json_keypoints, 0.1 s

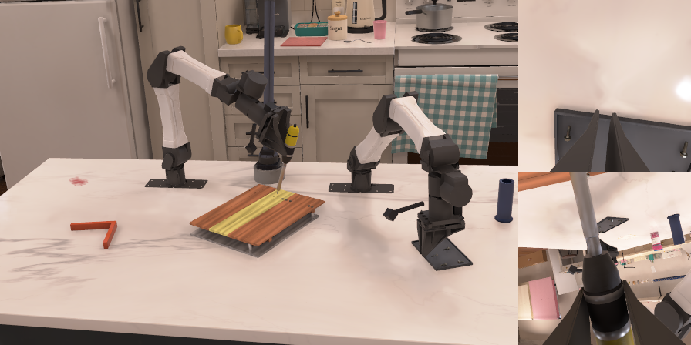R 251 105 953, 38 79 -47, -90 43 0, 32. L 503 477 792, 6 4 -100, -95 -30 -7, 11. Camera 2036 417 1634, -90 -20 -38, -19 98 -6
{"right": {"points": [205.3, 9.5, 1009.5, 274.3, 93.7, 952.8, 227.5, 116.0, 952.7]}, "left": {"points": [495.6, 472.1, 911.6, 488.4, 472.5, 790.8, 518.0, 481.8, 793.1]}}

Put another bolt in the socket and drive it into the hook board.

{"right": {"points": [204.3, 8.4, 1002.9, 271.6, 93.6, 946.6, 229.0, 114.1, 946.5]}, "left": {"points": [491.8, 485.3, 910.0, 476.4, 487.8, 790.0, 505.1, 500.0, 790.6]}}
